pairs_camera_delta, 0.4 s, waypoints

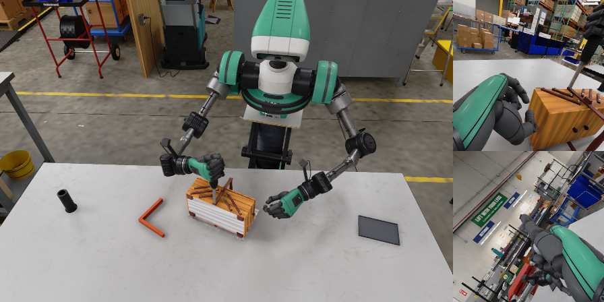R 9 14 977, 91 -40 12, 34 53 -78, 0, tips 68 94 80, 22 33 67, 5 30 59, -11 28 54, -27 33 65. L 138 198 1100, -81 27 53, 39 -43 81, 5, tips 17 -33 107, 18 -62 108, 6 -44 74, -10 -41 66, -21 -39 59. Base. Camera 1053, -1 -73 -69

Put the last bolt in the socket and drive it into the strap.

R: position x=-1 y=+3 z=+1 rotation rx=+0.5 ry=+0.2 rz=-0.2 thumb thumb_x=-3 thumb_y=+1 thumb_z=+0 index index_x=+1 index_y=+1 index_z=-4 middle middle_x=+0 middle_y=+3 middle_z=-2 ring ring_x=+0 ring_y=+1 ring_z=-4 little little_x=+0 little_y=+1 little_z=-4 | L: position x=+0 y=+1 z=+0 thumb thumb_x=+0 thumb_y=+0 thumb_z=+0 index index_x=+0 index_y=+0 index_z=+0 middle middle_x=+0 middle_y=+0 middle_z=+0 ring ring_x=+0 ring_y=+0 ring_z=+0 little little_x=+0 little_y=+0 little_z=-1 | base forward=+0 left=+0 turn_left=+0.0
